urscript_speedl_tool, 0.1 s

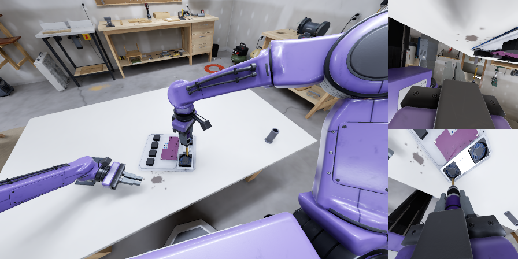R -33 426 325, 0 100 0, 45 0 90, 32. L -240 567 199, 91 41 -9, 9 0 100, 9. Base. Camera 658, 0 75 66, 100 0 0

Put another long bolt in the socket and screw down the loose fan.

speedl(in_tool([0.001, 0.058, 0.064, 0.00, 0.00, 0.00]), a=5) # right
rq_move(255) # right
speedl(in_tool([0.106, 0.011, -0.131, -0.01, 0.76, -0.01]), a=5) # left
rq_move(229) # left
set_base([0.000, 0.000, 0.00])
